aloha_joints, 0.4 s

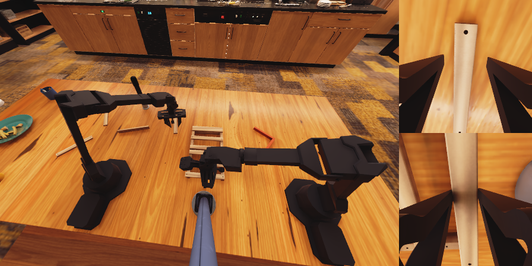R joints 83 26 85 0 69 -9, 115 -8 57, 1 0 -100, -100 -4 -1, 22. L joints 38 21 97 0 62 51, 397 212 42, -1 1 -100, -23 97 1, 40. Camera -87 8 659, 58 6 -81, 11 -99 0
[0.655, 0.362, 1.700, -0.002, 1.088, 0.883, 0.60, 1.455, 0.459, 1.488, -0.008, 1.197, -0.151, 0.34]

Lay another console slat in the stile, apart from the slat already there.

[0.655, 0.362, 1.700, -0.002, 1.088, 0.883, 0.60, 1.452, 0.460, 1.500, -0.006, 1.184, -0.155, 0.31]
